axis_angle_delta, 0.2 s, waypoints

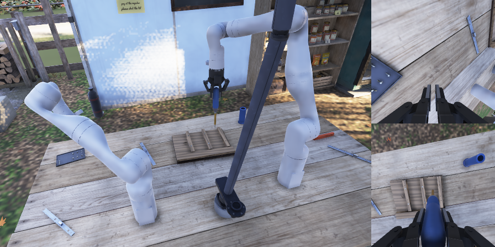R 466 -117 1050, 0 -1 -100, -18 -98 0, 32. L 488 588 872, -35 -38 -86, -40 -77 50, 8. Camera -545 268 1596, 81 -17 -56, -24 -97 -5

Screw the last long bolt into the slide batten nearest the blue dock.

right position: 0.6 -3.3 -1.5; rotation: -0.94 0.05 -0.33 0.3; gripper: 2.2
left position: 0.7 5.2 -0.5; rotation: 0.76 0.23 0.60 13.6; gripper: 0.9
